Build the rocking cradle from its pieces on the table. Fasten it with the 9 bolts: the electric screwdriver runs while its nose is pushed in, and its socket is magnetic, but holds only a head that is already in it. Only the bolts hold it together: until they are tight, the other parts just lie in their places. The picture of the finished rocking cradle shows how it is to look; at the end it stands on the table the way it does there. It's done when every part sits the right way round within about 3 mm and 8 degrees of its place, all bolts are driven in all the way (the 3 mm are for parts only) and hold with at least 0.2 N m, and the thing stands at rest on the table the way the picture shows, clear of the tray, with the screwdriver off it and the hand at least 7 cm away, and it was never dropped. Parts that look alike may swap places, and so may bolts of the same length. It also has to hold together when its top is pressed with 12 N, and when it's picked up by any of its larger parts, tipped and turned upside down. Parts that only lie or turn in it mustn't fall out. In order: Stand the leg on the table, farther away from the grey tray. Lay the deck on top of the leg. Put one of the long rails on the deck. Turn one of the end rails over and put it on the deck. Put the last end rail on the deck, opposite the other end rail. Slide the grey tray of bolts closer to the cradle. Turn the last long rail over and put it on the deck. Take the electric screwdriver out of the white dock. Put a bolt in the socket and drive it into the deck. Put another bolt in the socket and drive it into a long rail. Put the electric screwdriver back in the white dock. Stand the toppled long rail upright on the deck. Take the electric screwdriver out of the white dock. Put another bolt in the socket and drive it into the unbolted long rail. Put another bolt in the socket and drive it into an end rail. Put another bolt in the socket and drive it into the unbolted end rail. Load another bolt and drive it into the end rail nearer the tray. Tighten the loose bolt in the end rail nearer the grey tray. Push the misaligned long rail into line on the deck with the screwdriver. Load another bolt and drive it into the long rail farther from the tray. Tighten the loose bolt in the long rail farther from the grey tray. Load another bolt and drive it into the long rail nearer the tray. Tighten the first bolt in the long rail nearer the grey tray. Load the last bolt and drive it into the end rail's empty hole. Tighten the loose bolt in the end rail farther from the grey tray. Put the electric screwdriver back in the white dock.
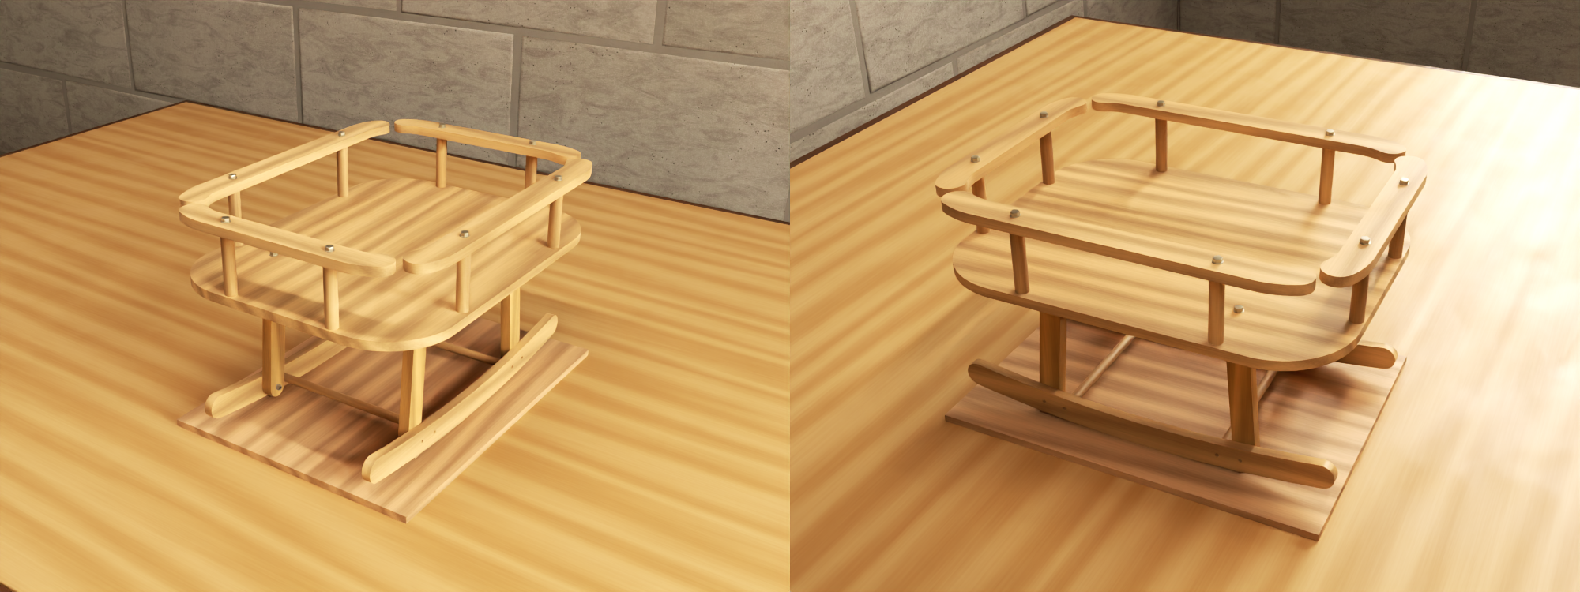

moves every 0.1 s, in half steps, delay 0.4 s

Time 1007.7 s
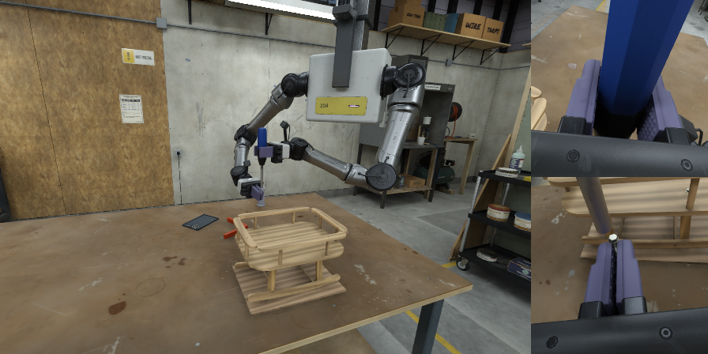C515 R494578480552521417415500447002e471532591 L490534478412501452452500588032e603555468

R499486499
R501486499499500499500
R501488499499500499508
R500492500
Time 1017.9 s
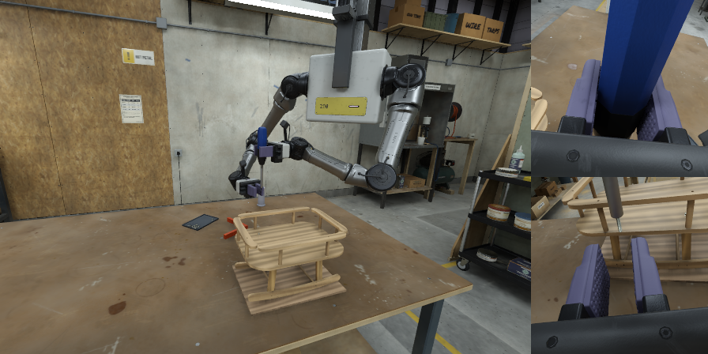C515 R492576485553500415415500447022e486541596 L490534477412501452452500588032e602555468

R523450460 L491500408
R524448461 L490510406499500501500
R517456474 L491526419
R508468488 L493540439
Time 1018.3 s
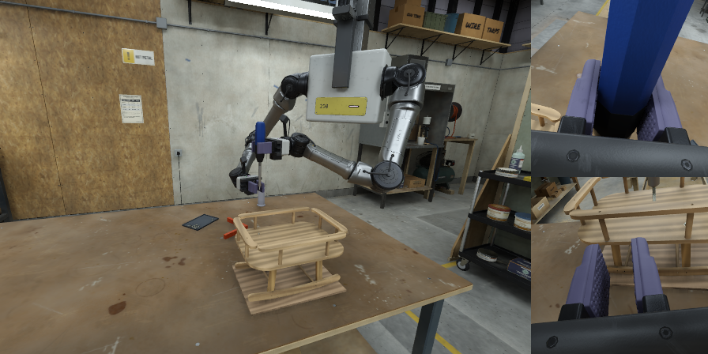C515 R493570482553500415415500447022e485540596 L488528461412501452452500588032e602551459

R502482496 L496544463
R500492500 L497542481
R500498500 L499528493
hold
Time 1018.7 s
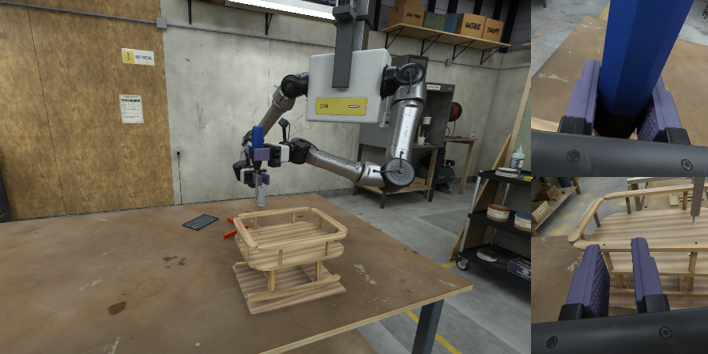C515 R497560475553500415415500447022e481539593 L486532443412500452452501588032e604547449

hold
hold
hold
hold
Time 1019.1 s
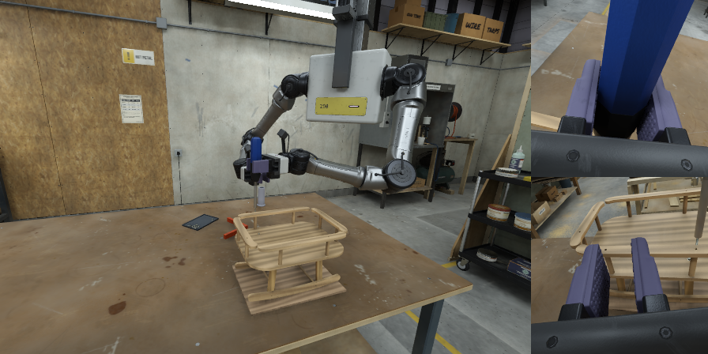C515 R498559475553500415415500447022e480538593 L485540439412500452452501588032e606548450

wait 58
L500502500
L500504500
L500504500
hold
hold
hold
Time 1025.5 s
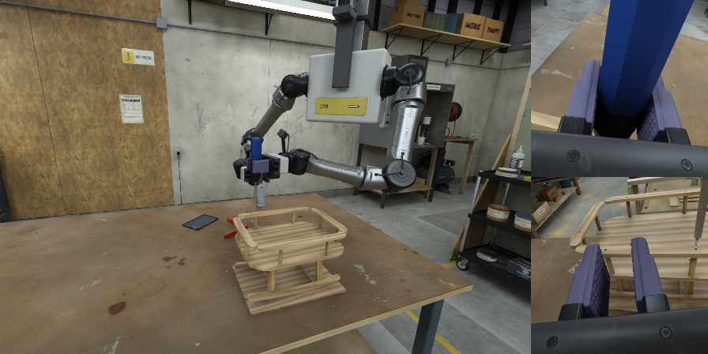C515 R498559475553500415415500447022e480539593 L485540439412500452452501588032e606548450

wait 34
L499500501
L499504501
L499506501
L500506500
hold
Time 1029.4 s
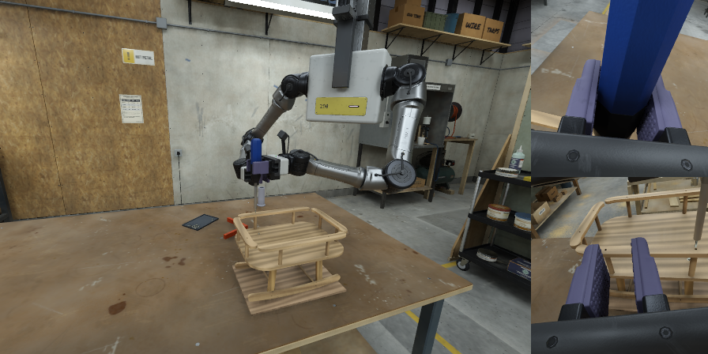C515 R498559475553500415415500447022e480539593 L485540439412500452452501588032e606549450

L499500499
hold
hold
hold
